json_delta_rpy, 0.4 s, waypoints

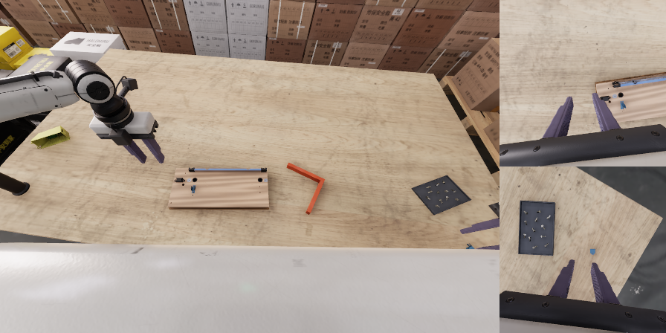R 246 -578 69, 6 -16 -98, -97 -25 -2, 38. L 460 299 108, 1 0 -100, 1 -100 0, 44. Base. Camera 139 1 597, 52 1 -86, 1 -100 0

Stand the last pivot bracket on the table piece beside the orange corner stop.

{"right": {"position": {"x": -19.3, "y": -34.8, "z": -19.9}, "rotation": {"roll": -2.2, "pitch": 0.5, "yaw": 5.6}}, "left": {"position": {"x": -0.2, "y": 0.8, "z": 0.6}, "rotation": {"roll": 0.2, "pitch": 0.6, "yaw": 0.0}}, "base": {"forward": 0.0, "left": 0.1, "turn_left": 0.0}}
